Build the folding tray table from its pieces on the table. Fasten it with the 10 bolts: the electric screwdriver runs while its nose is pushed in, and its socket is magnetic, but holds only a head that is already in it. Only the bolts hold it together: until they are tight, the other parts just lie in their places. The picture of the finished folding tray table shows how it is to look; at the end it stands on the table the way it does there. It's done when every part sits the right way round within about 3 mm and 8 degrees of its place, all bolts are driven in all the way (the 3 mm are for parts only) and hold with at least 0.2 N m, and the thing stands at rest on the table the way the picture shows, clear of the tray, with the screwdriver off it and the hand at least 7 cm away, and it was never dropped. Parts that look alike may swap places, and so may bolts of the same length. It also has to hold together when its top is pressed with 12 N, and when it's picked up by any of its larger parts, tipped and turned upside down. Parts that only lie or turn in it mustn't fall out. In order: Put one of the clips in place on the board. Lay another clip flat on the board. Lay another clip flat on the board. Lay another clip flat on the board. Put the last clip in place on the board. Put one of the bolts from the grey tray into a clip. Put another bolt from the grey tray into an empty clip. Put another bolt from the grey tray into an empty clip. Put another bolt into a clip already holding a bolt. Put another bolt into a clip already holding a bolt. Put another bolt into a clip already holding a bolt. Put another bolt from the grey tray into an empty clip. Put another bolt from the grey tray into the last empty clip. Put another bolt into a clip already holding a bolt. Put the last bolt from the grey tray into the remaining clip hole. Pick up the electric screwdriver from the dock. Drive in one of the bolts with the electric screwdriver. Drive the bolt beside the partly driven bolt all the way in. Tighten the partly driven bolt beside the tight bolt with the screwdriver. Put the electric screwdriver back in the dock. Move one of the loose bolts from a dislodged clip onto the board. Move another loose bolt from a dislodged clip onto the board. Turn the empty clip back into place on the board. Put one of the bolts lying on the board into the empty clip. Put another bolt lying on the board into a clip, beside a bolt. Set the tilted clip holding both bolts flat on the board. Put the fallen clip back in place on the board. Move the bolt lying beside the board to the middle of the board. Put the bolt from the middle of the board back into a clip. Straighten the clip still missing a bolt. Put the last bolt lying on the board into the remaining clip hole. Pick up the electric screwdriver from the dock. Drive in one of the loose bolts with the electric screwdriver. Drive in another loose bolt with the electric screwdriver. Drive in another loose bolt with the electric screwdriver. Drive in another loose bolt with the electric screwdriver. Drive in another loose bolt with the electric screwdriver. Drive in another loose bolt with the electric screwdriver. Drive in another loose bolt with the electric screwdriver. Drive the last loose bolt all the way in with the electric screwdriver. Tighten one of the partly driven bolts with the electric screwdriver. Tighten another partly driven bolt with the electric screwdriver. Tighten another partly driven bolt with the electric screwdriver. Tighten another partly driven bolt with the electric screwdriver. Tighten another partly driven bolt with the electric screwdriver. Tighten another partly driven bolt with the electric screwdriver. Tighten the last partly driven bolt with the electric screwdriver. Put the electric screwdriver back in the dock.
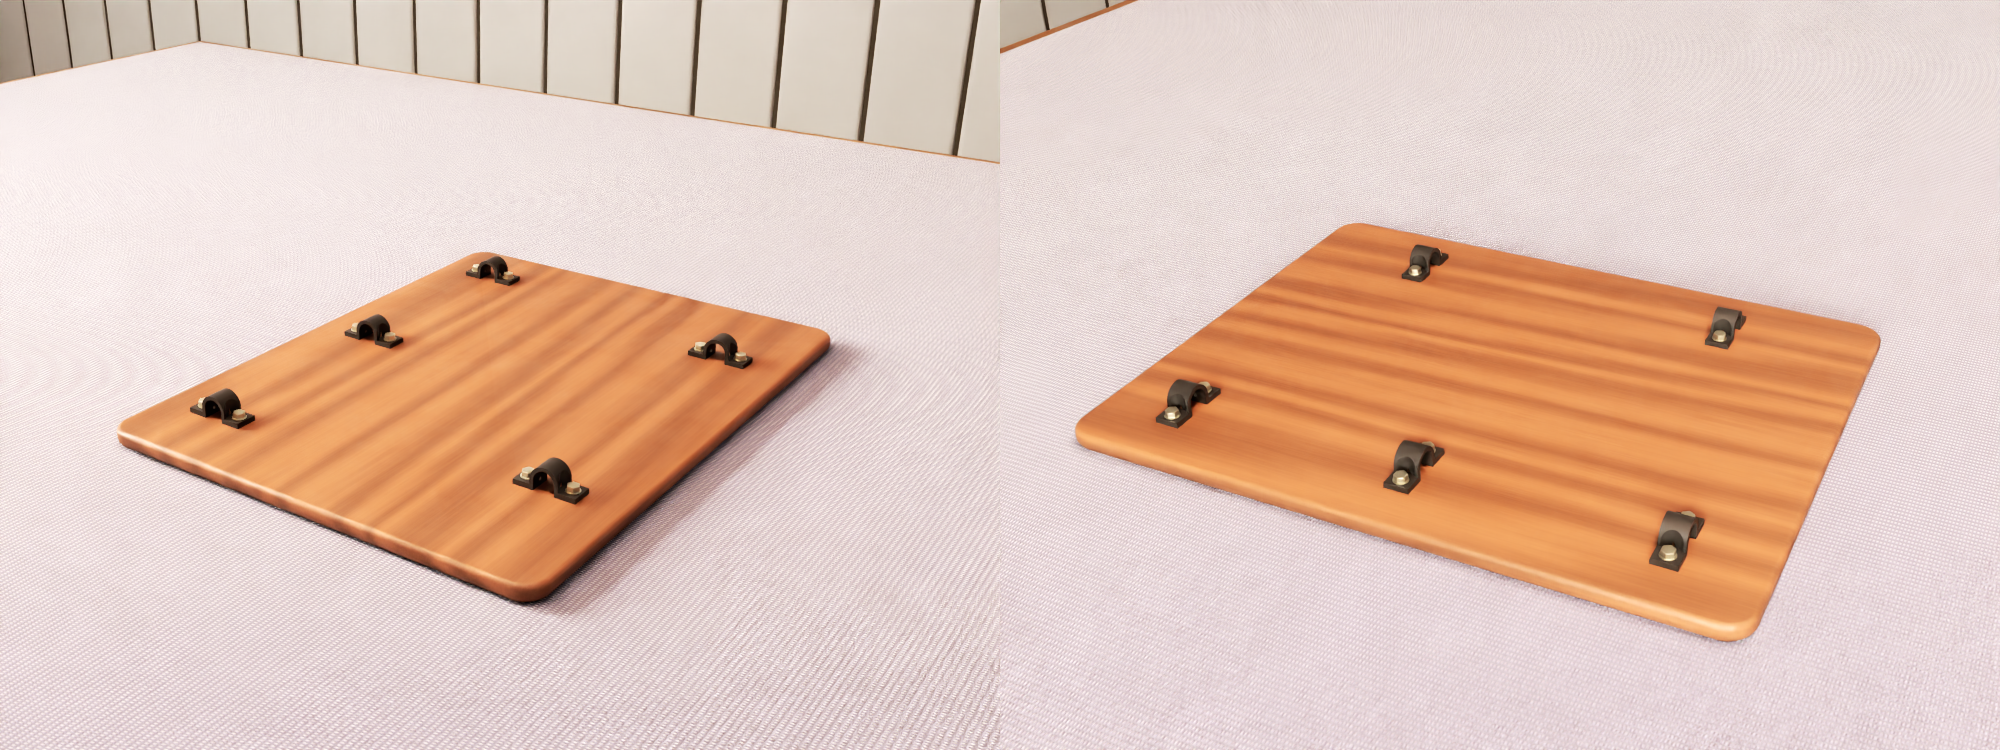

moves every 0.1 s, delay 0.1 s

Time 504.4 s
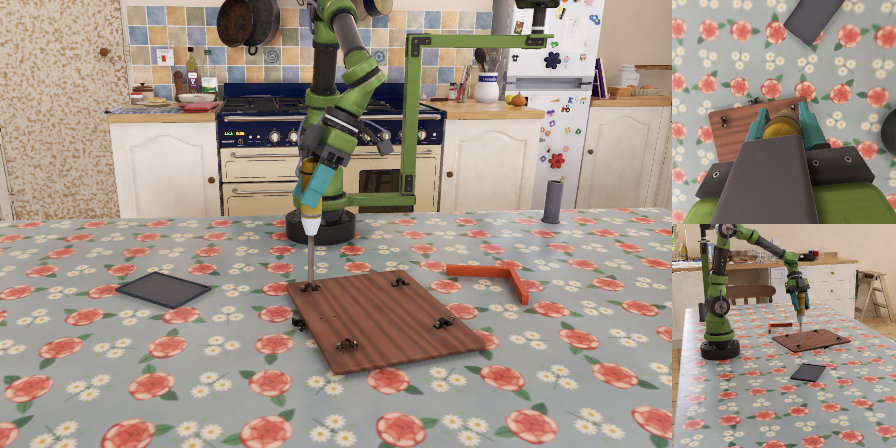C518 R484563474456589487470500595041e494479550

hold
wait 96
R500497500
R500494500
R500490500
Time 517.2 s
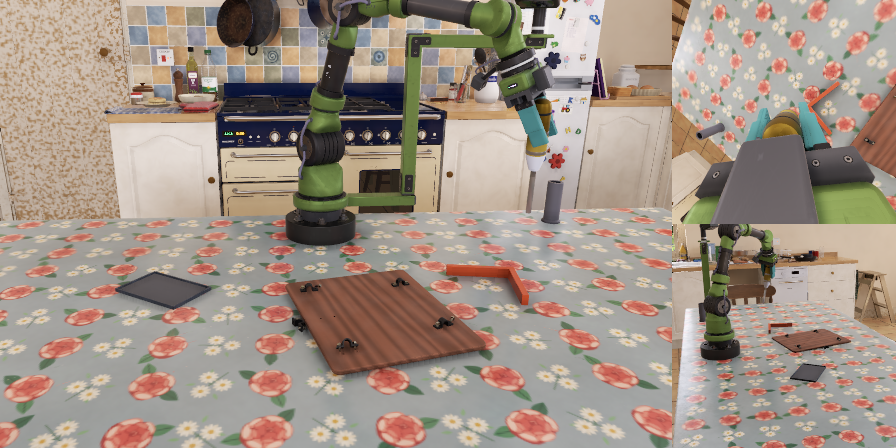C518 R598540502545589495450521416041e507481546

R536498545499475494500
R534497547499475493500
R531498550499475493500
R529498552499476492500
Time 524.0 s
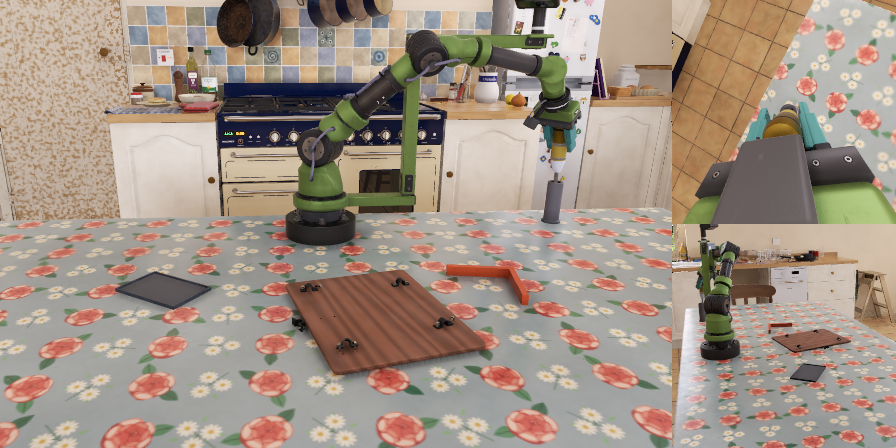C518 R642561592537584539568504427041e547505546

R503507505496500502500e511514500
R503506504496500502500e511515498
R502505504497500502500e511516498
R502503502498500502500e509514498
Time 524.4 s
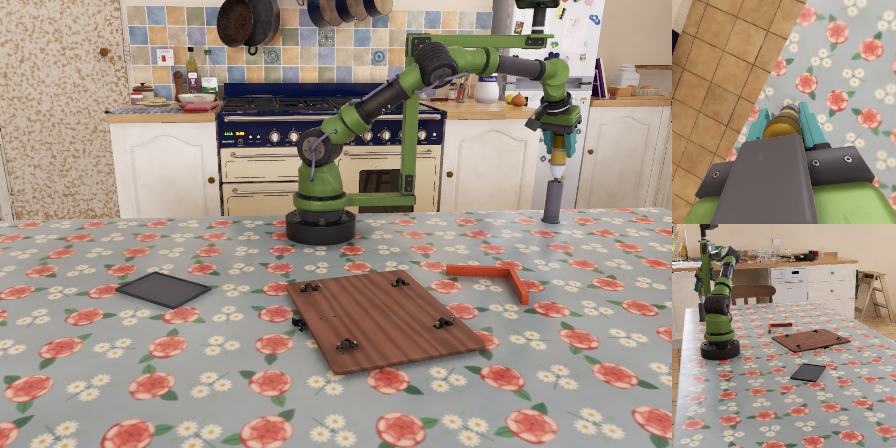C518 R643564594533588534568502427041e552512546

hold
hold
R500499500
hold
hold
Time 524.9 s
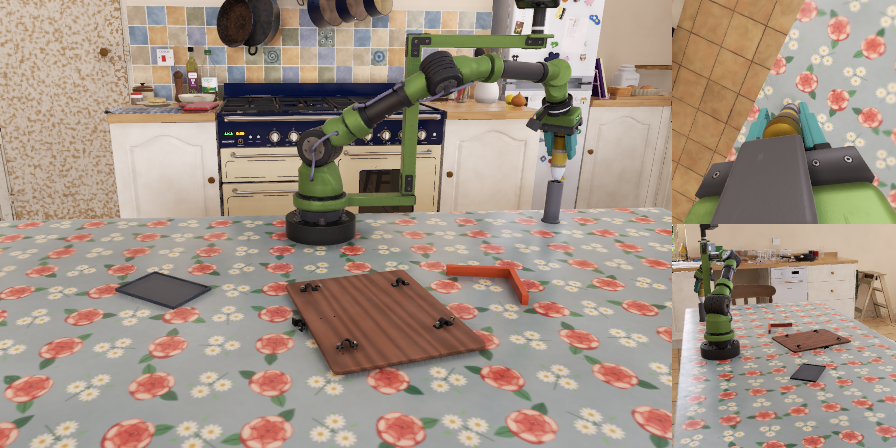C518 R644565594532589533568503427041e553514545

hold
hold
R500499500
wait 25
R500500500499500500500
R500501501498500501500e503506500
R500503502
R500504502e503507496
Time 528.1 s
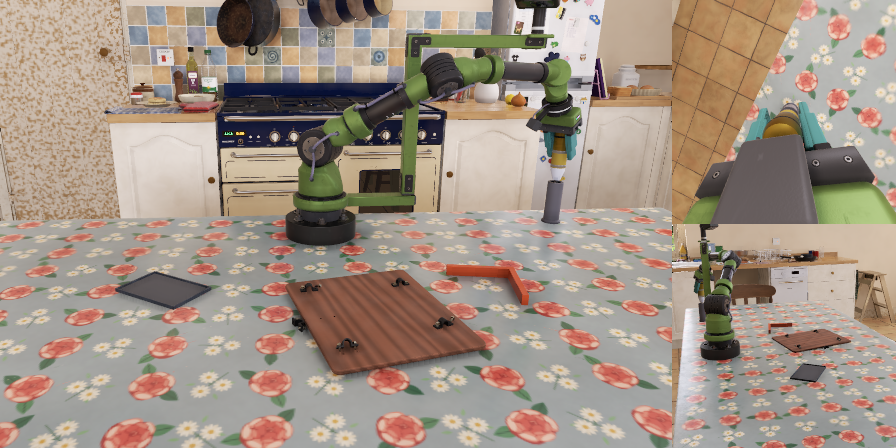C518 R644566595531590531568502427041e554515545

R499505501
R499505500
R500504500e502505496
R500504500
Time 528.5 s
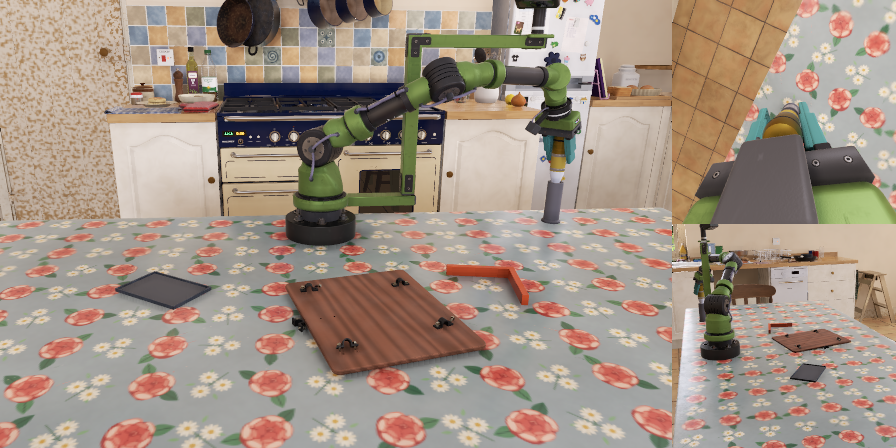C518 R644569595531590531568502427041e555518544

R500504499
R500504500
R500503500
R500499500
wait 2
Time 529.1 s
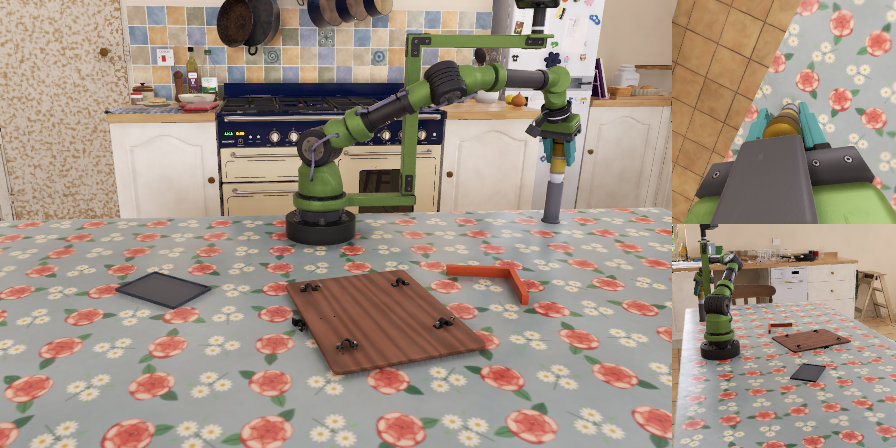C518 R644570595531590531568502427041e555518543

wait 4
R499499500500500500525
R499500500
hold
hold
hold
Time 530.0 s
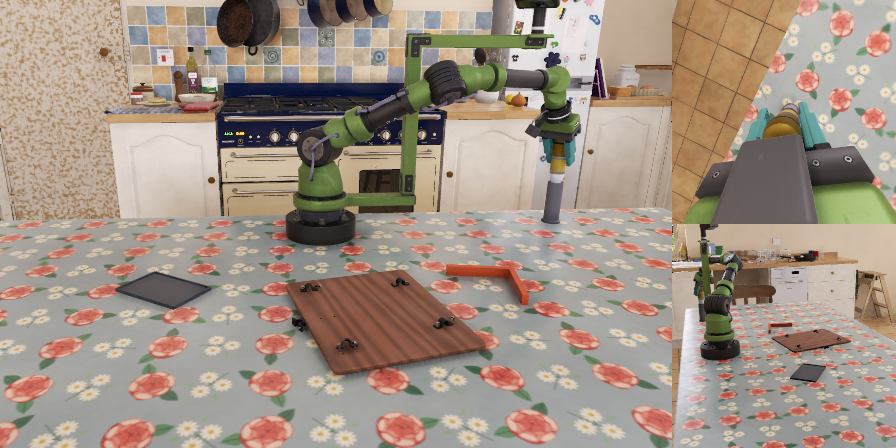C518 R644570595532590531568502427052e555518543

hold
hold
R495496494
R486490485
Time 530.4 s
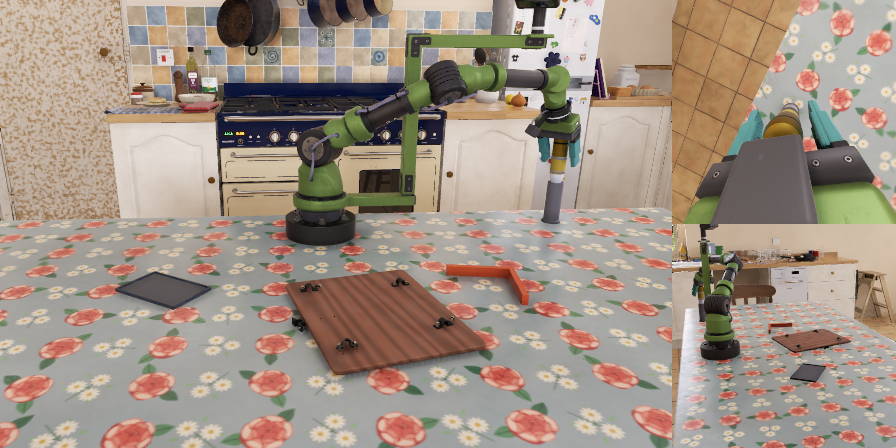C518 R643569594531590531568502427066e555517542

R479484478
R477482477
R478483479
R480485481
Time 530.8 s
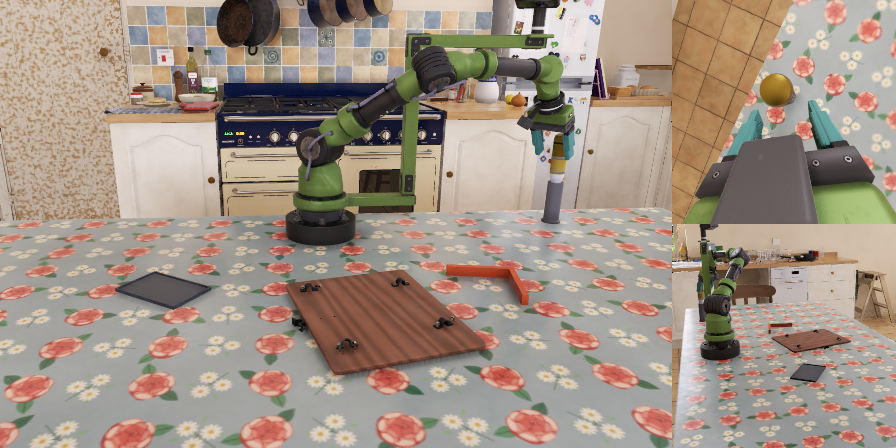C518 R635563586532589531568502427066e548511535

R484489485
R489493490
R494496494
hold
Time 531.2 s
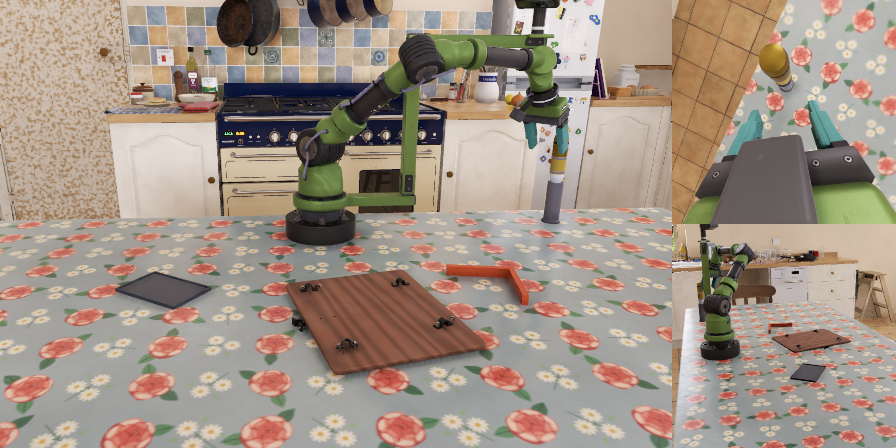C518 R629558580532590531568502427066e540506530

hold
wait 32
R500500500500500500460
R500501498500500500460
R501502493499501500460
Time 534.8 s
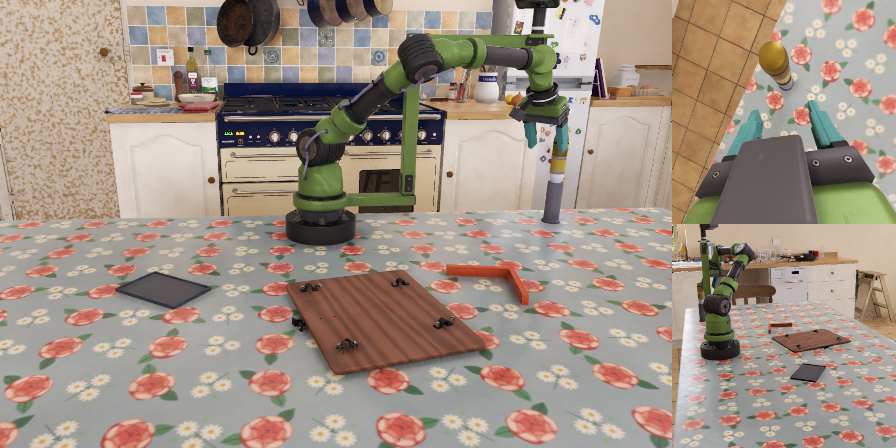C518 R628558580531590531568502427066e540506530

R501504483498502500500
R501506473497502501460e496503490
R500509461496503501464
R498511452496504501500
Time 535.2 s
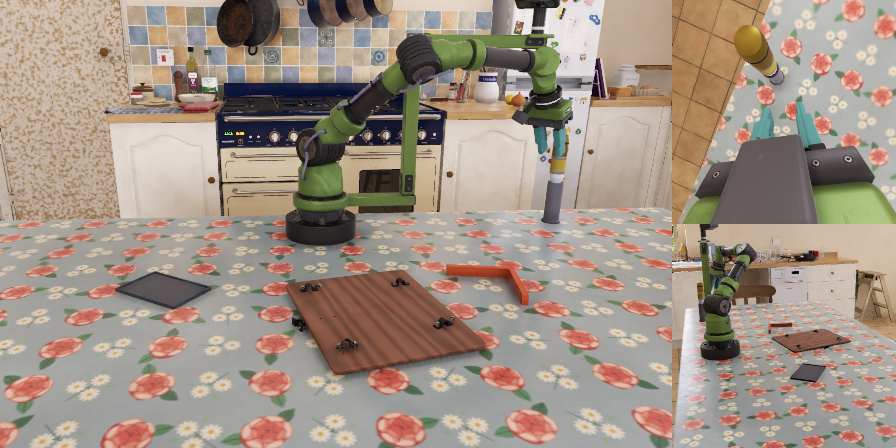C518 R629560572531591528566500425027e538506527

R497512446495505501500
R497513444495505502500
R494513443495505503500
R491512444496504503500e488504484
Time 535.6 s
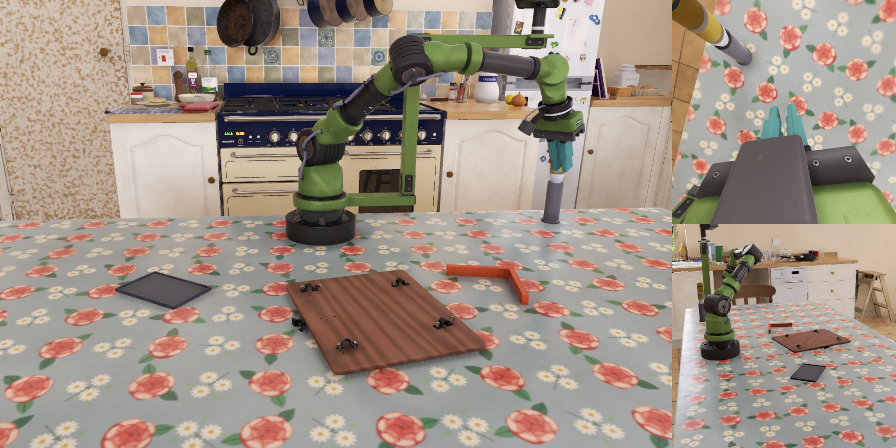C518 R627566549531593519561496421012e534507521

R488510446496504503500
R487510447495505503500
R484511448495505503500
R482513449496504503500e486504486
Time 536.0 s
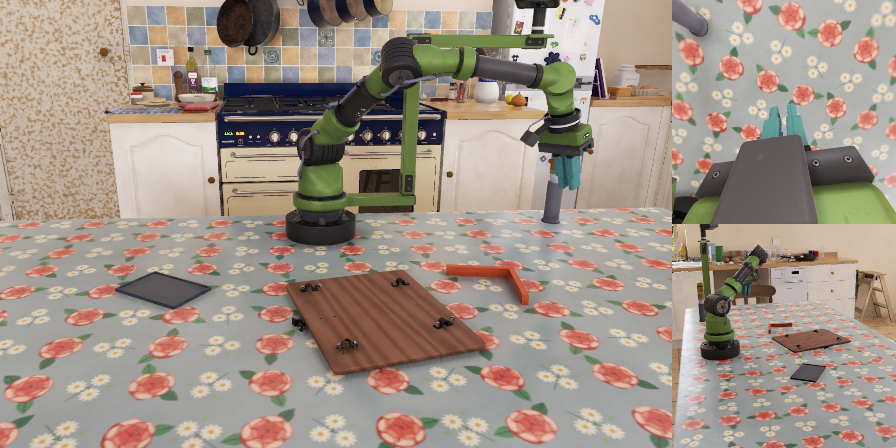C518 R620571523527596510555493417012e527508514

R479514450497504504500
R478513450497505504500
R476512450497505504500
R474512451497505504500
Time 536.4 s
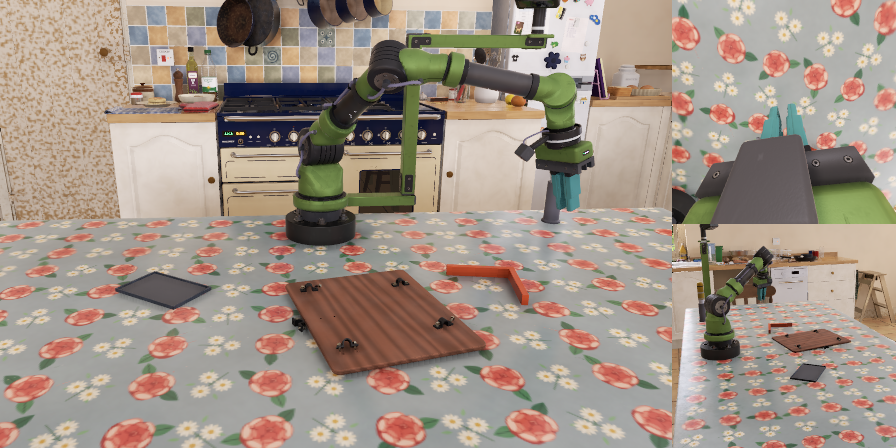C518 R610577501523597505550493413012e521509509

R471512453497504504500e484505488
R469512455498504504500
R468512456498504505500
R466513457498505505500
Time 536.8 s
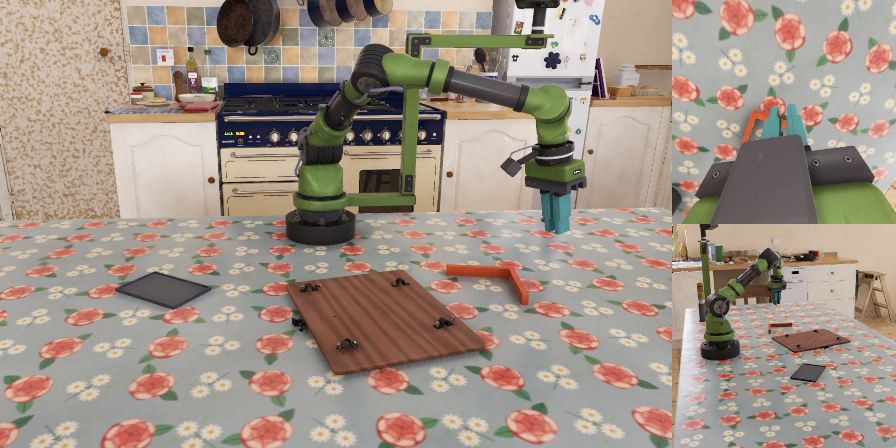C518 R599581484518598501545493411012e516511505

R463513459499505505500
R461512460499504504500
R459512462499504504500
R457512464500504505500e481506491
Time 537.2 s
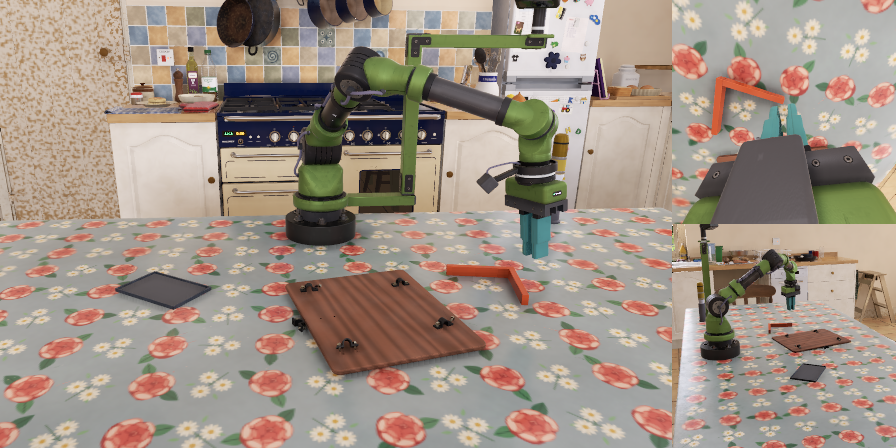C518 R583586467511599499540494408012e509512502

R457512466500504505500
R457511468500504505500
R457511471501504504500
R460510475501504504500
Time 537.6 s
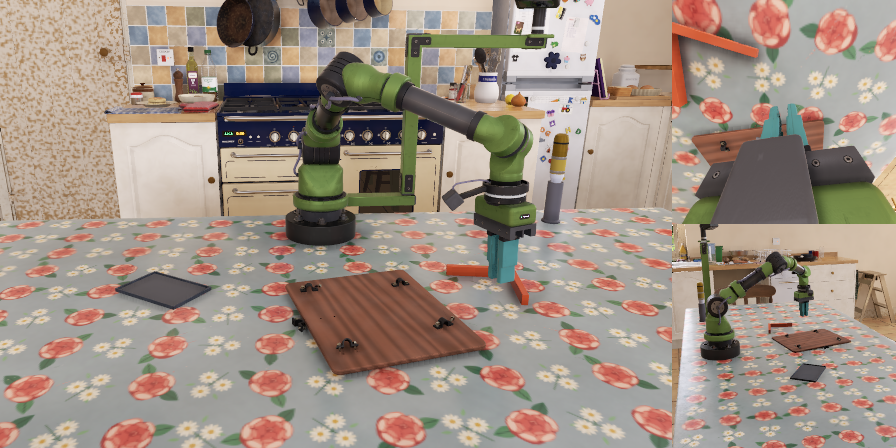C518 R562592452504600499534498406012e499515498

R467508481501503503500
R477508487500502502500
R487512493
R495516497500501501500
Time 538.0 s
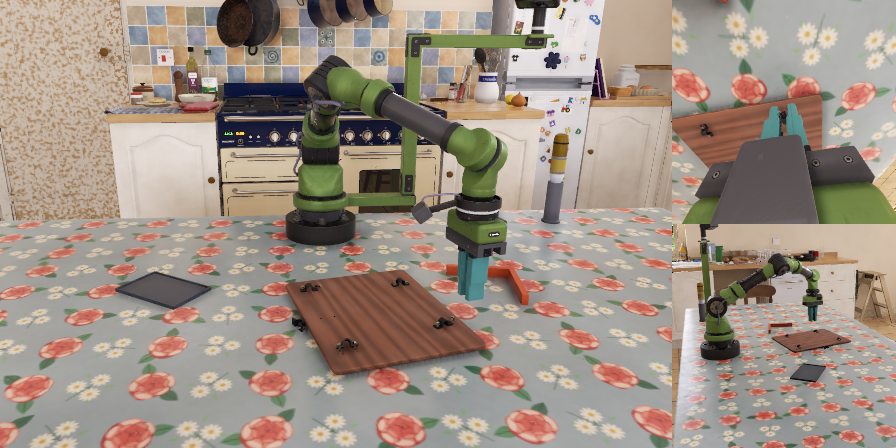C518 R551595446501600500531499405012e496516497

R499515499e500510495
R501510499
hold
R500501500
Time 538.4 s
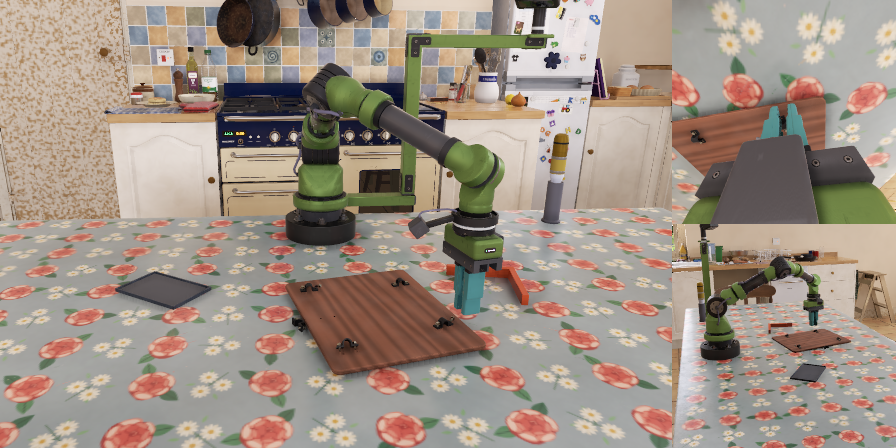C518 R551601446500600500530500405012e495519495

hold
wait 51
R500498500
R500496500
R500495500500502500500
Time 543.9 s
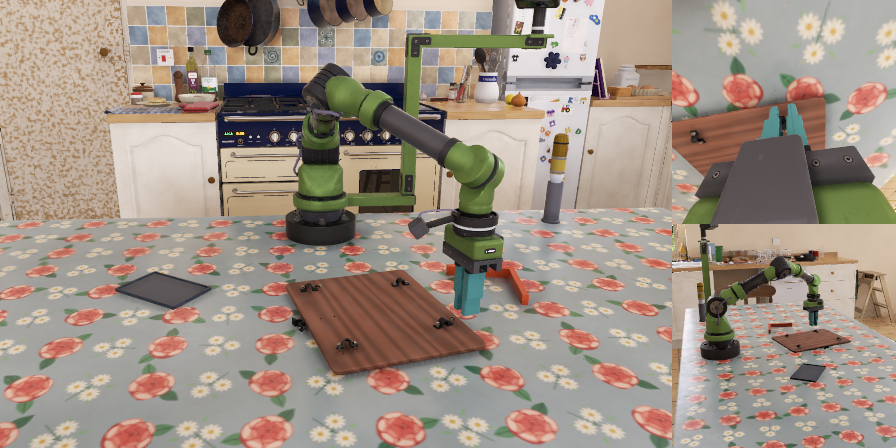C518 R551600446500600500530500405012e495519495

R500496500499506501500
R499498500498513501500
R498500500497521501500
R498500500495530502500
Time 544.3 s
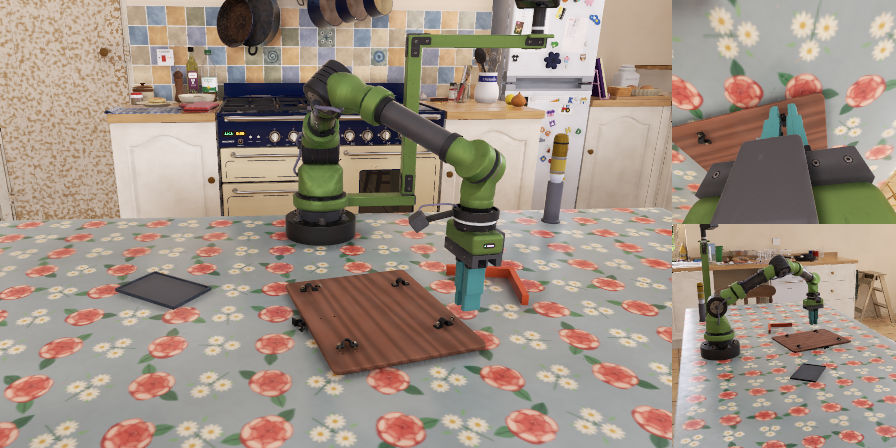C518 R550599446499600498517498401012e496517496

R498500500493536502500
R497500501493540501500e503491506
R496500501492541500500
R497499500491542499500
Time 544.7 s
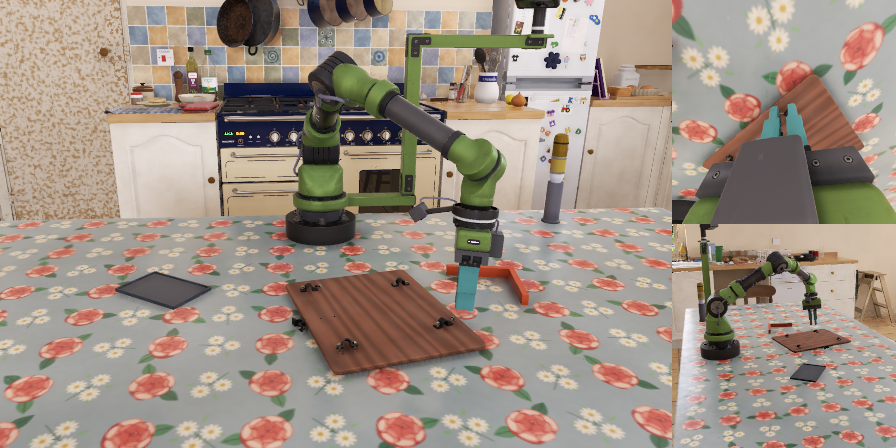C518 R549599446494599491471490405012e498514498

R497499501490542498500
R497499501490542497500
R497500501490541496500e506492507
R497500501489541495500
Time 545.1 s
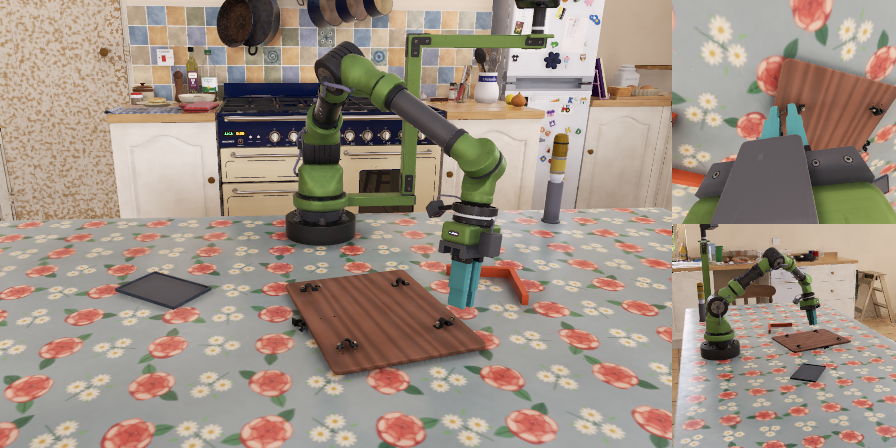C518 R548599446488598482418480447012e502508503

R496500501488541494500
R497499500487541493500
R496499500487539493500e507494507
R497499500488537493500
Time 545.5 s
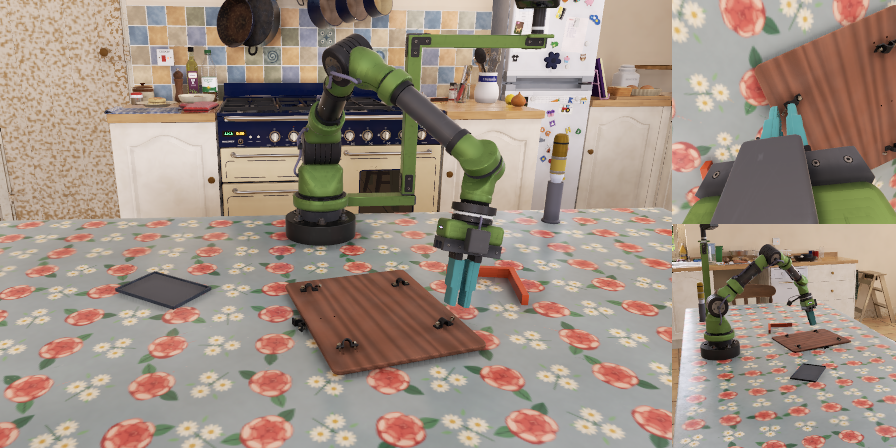C518 R546598446483595473402484506012e505505506

R497499501489533492500
R498499501490526493500
R498501500493519495500
R499504500496511498500
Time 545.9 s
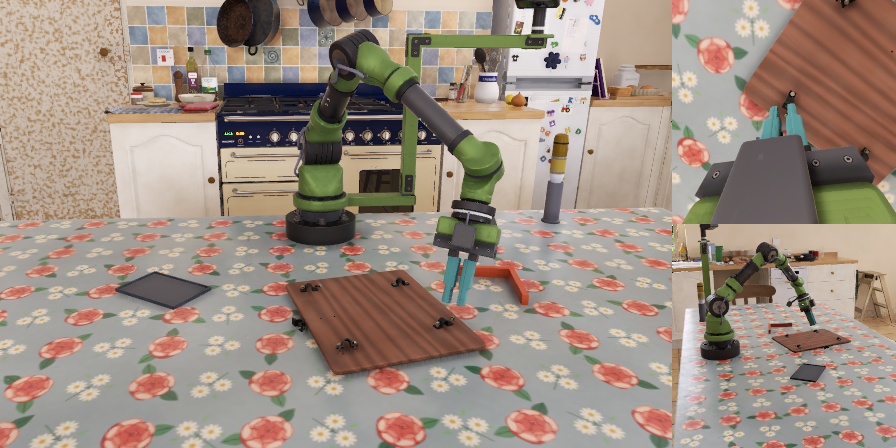C518 R545598447479592467411496546012e507504508

R499507500498505499500
R499507500
R500506500
hold
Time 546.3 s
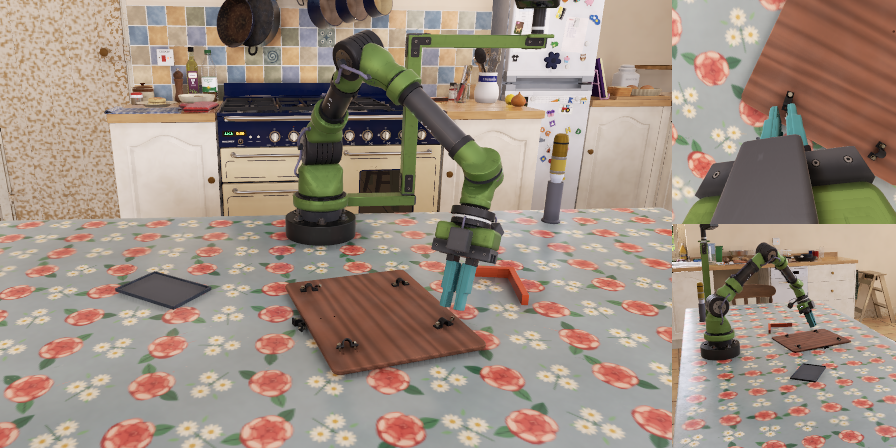C518 R545601447478591466417500555012e509504508

hold
hold
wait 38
R499500500499500501500
R499501500495500503500
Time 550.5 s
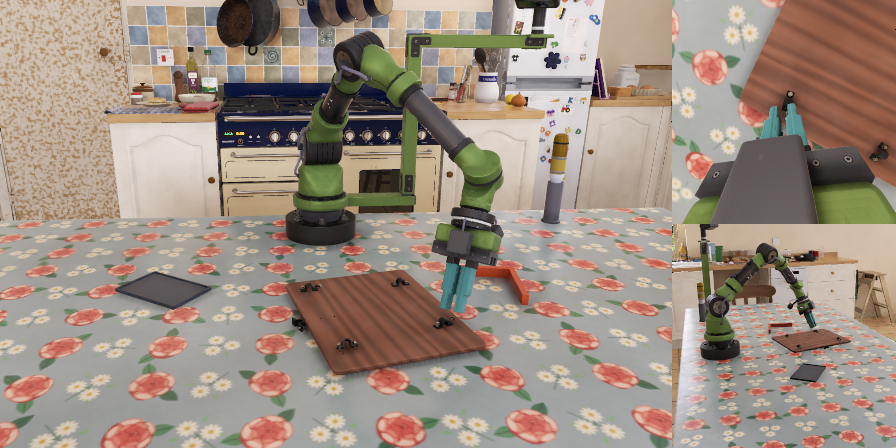C518 R545601447478591466417500555012e509505508

R500501501491500506500
R500502501489500508500
R500502501487500508500
R500502500487500508500
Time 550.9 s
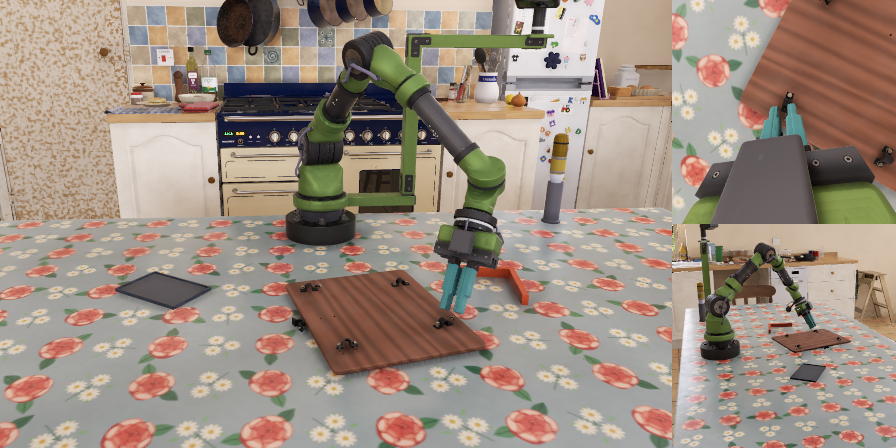C518 R545602447469584454417500555012e516504511

R500502501487500508500
R500502501487500508500
R501502501488500508500
R501502501490500507500
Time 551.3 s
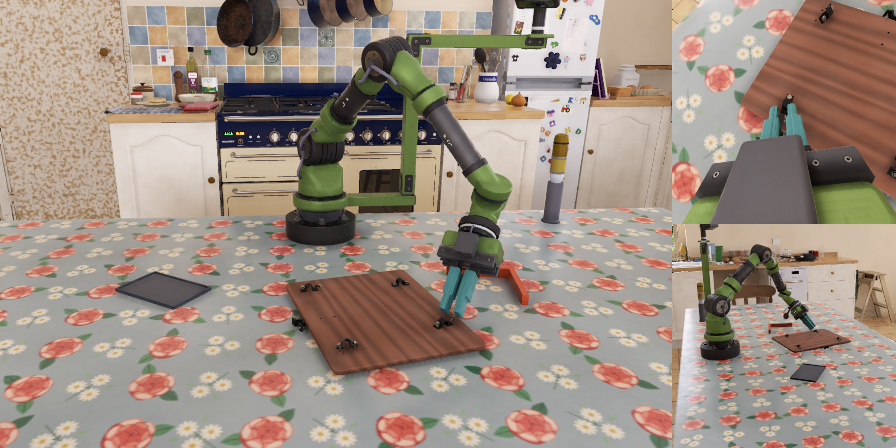C518 R545603447460569440417500555012e525507514

R500501501492500505500
R500501501495500503500
R500502500
R500503500
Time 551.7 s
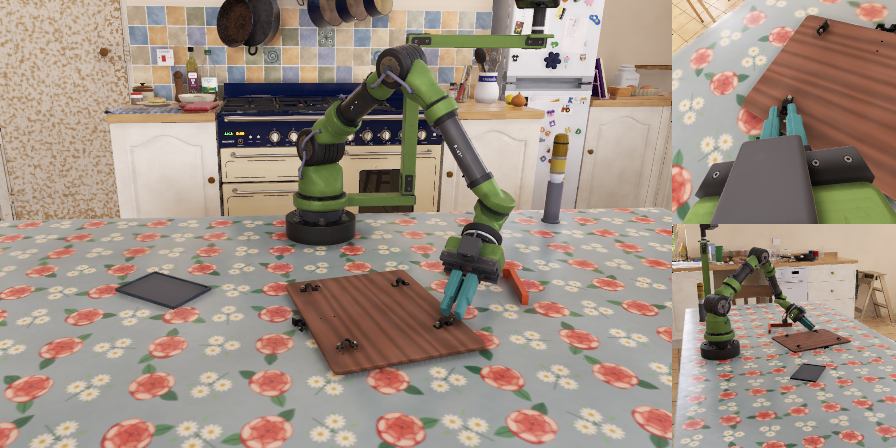C518 R545603448456560433417500555012e529509515

R500503500
R500502500
R500502500
R500503500
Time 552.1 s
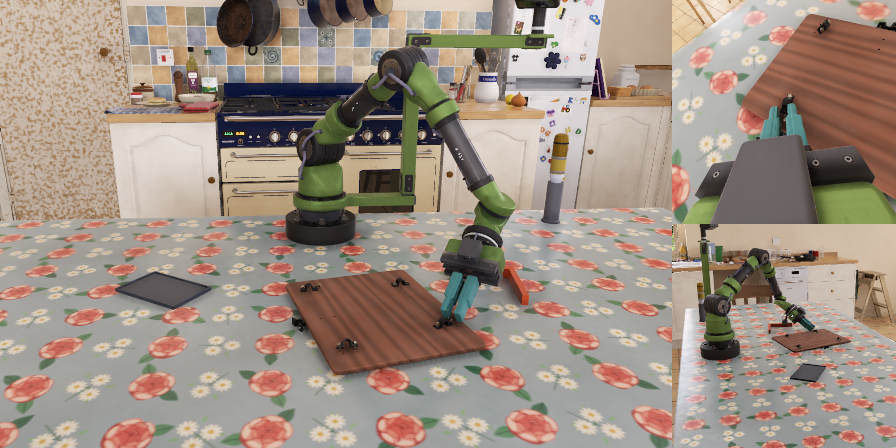C518 R545604447456560433417500555012e530510515

R500504500
R500500500500500500500
hold
hold
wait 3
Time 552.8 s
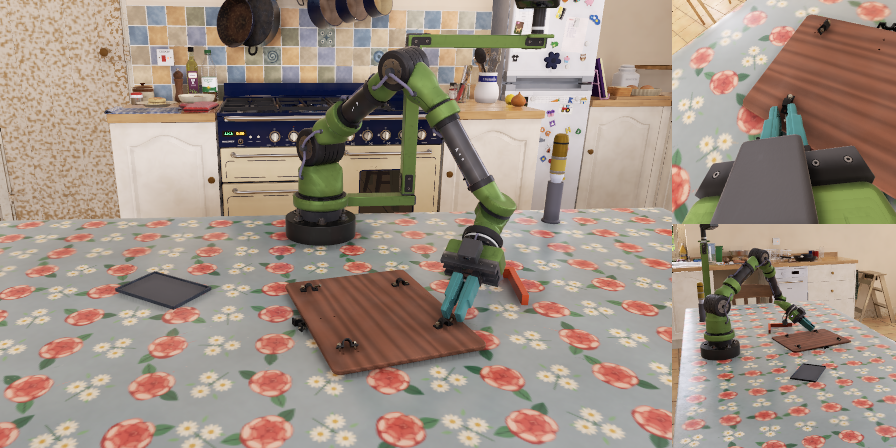C518 R545604447456560433417500555012e530510515

hold
R500500500500500500488
hold
hold
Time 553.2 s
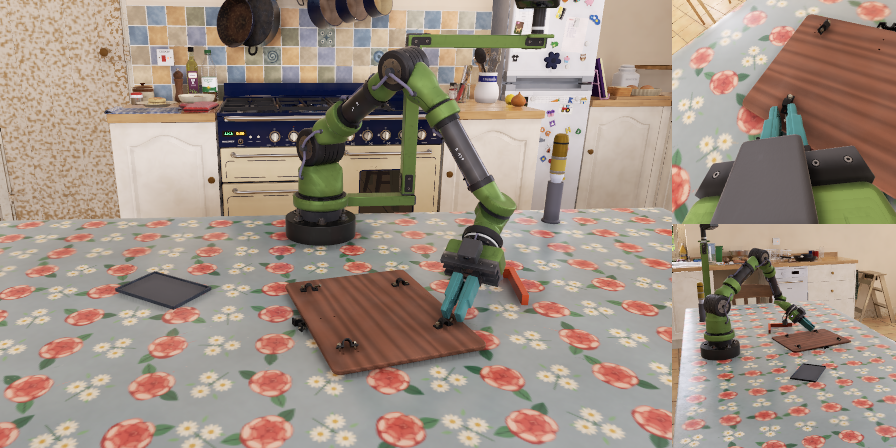C518 R545604447456560433417500555012e530510515

hold
hold
hold
hold
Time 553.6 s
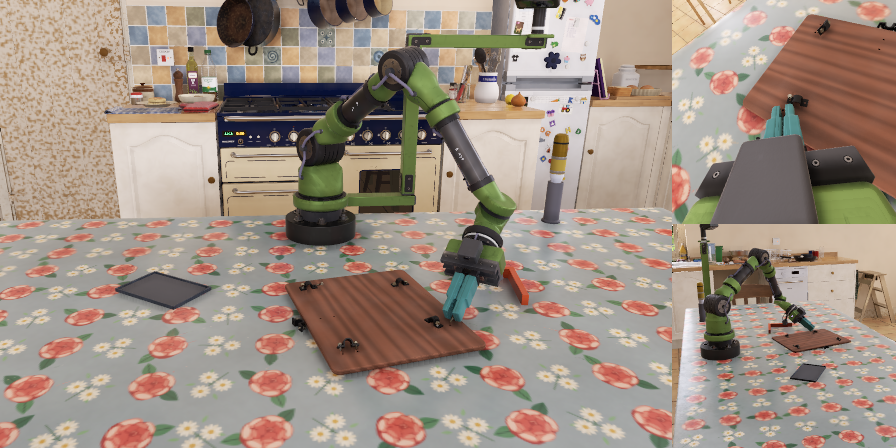C518 R545604447456560433417500555006e530510515

hold
hold
hold
hold
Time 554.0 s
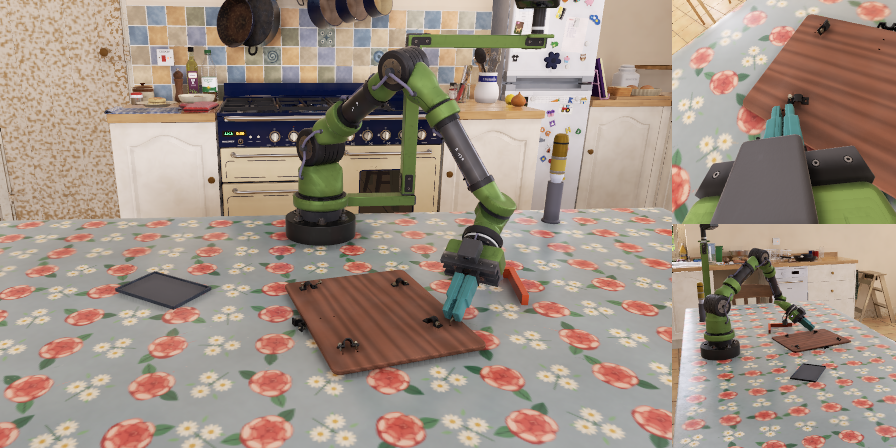C518 R545604447456560433417500555006e530510515

hold
hold
hold
hold
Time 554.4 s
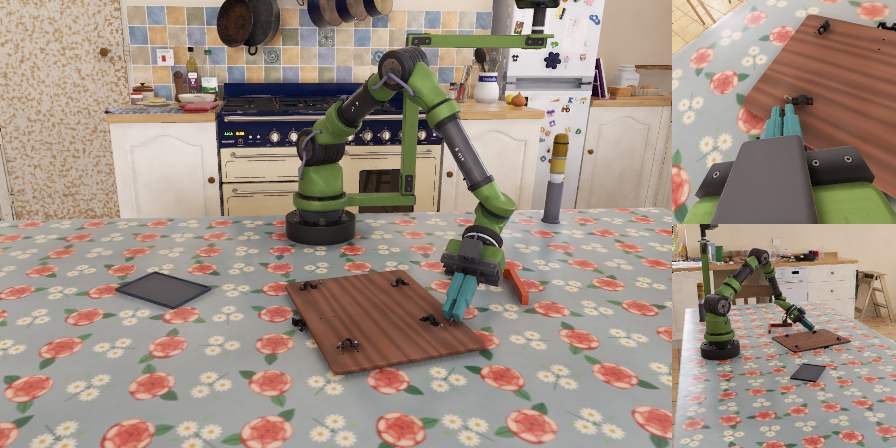C518 R545604447456560433417500555006e530510515

R500499500
R500496500
R500491500
R500484500501500500500
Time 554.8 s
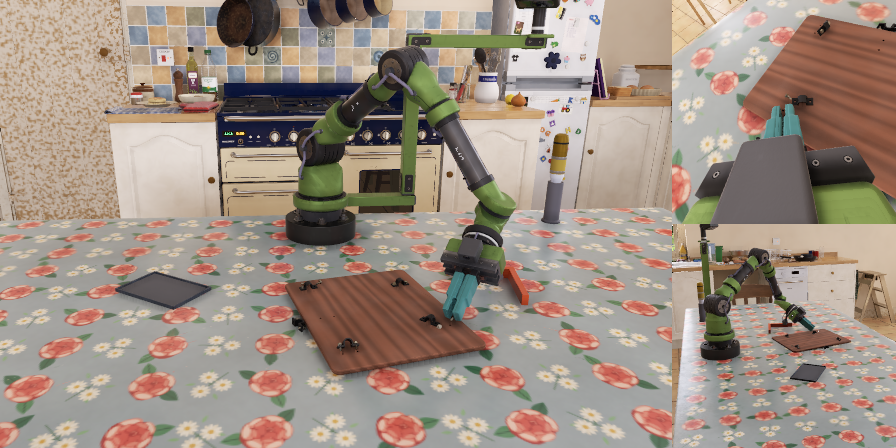C518 R545603447456560433417500555006e530509515

R500480500502498502500
R500486500506495505500
R501495500511491509500
R502500499518484514500
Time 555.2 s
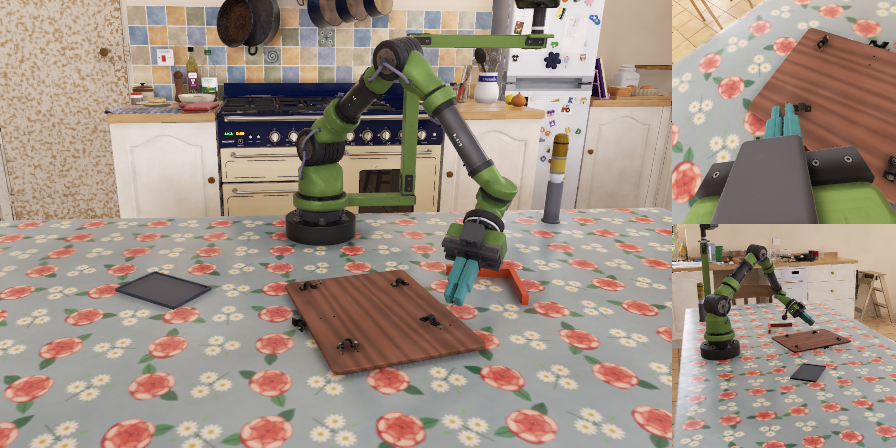C518 R545596447456562435414493551006e527505517

R502501499523479517500
R502501499526475518500
R503502500528472519500
R503502499529469518500
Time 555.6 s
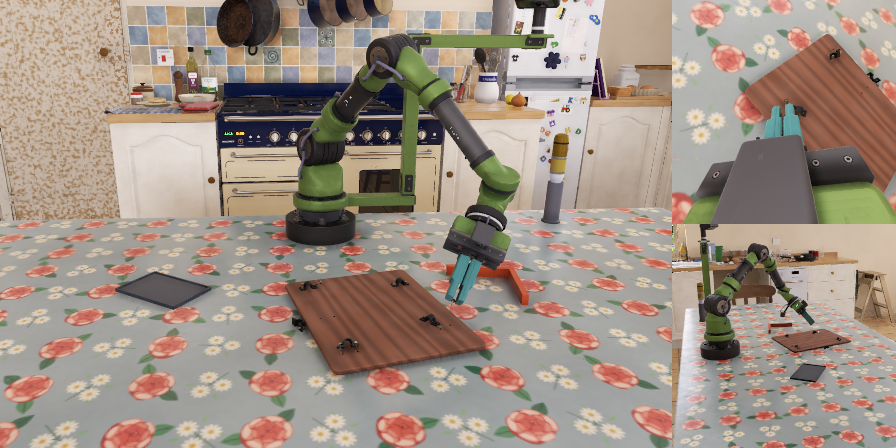C518 R546597447459573445410459513006e522504515

R503502499528468517500
R502501499527467515500
R502501500527466514500e487506487
R502502499527464512500
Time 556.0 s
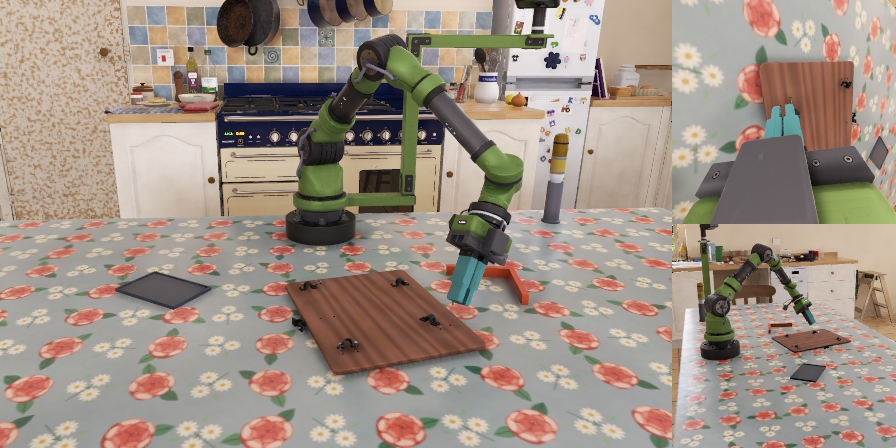C518 R547598447463583457425447461006e519505512

R502502499526463511500
R502501500525463509500
R502502500524463507500
R503502500523463505500
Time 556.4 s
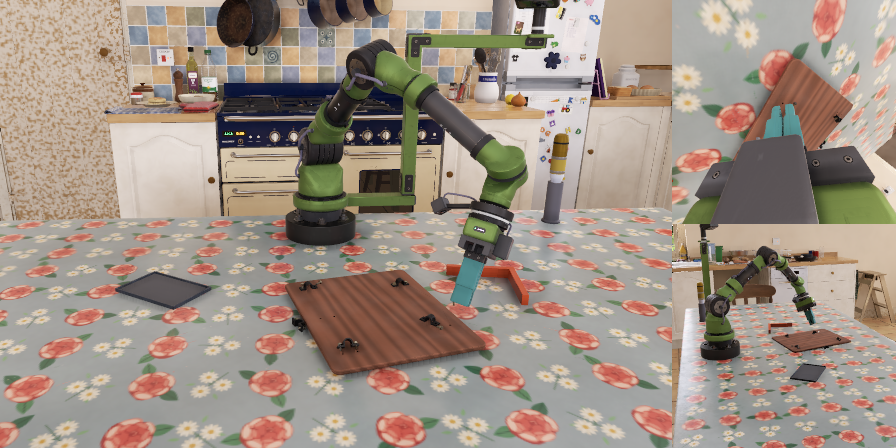C518 R548598447469592475473467410006e513509505

R503501500522464504500
R502500500518469502500
R501502500513477500500
R500504500508486500500
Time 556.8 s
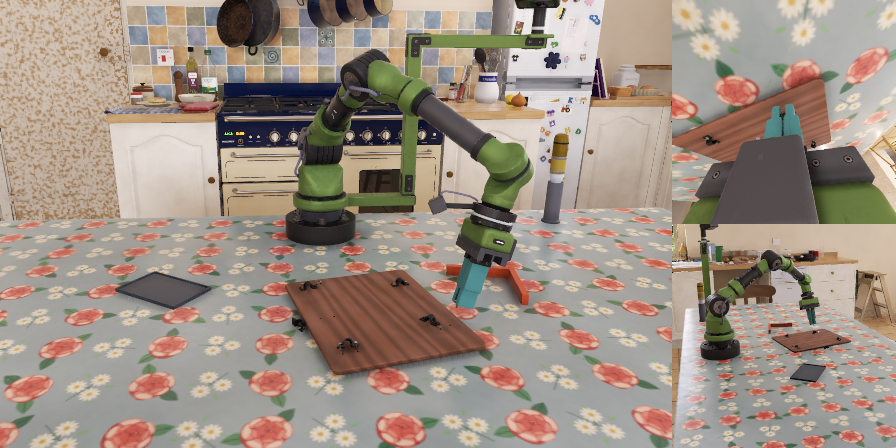C518 R549599447474596489520494402006e511514502

R500505500504492500500
R501506500
R500506500
hold
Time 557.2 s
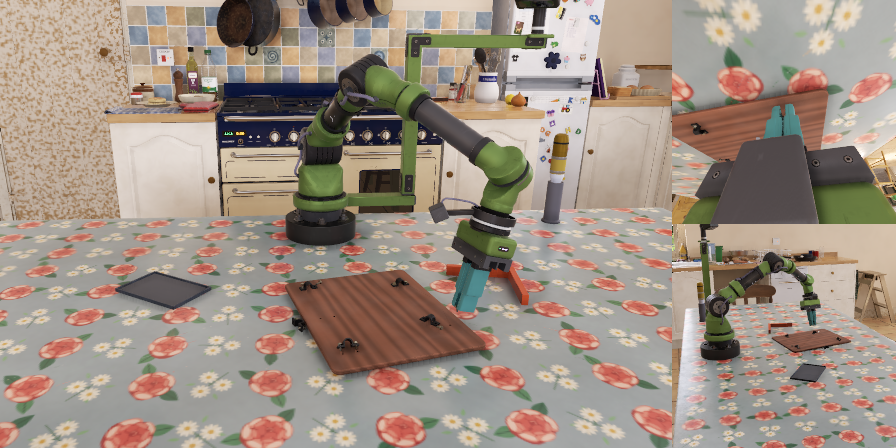C518 R549601446476597492530500405006e511515500

hold
hold
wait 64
R500498500
R501495500
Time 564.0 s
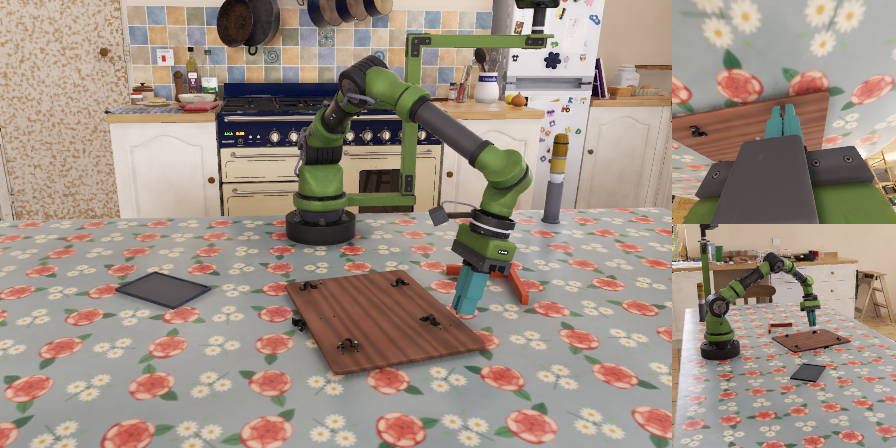C518 R549601447475597492530500405006e511515501

R501492500
R500491500500501499500
R498493500499505494500e485493500
R495497499497510488500
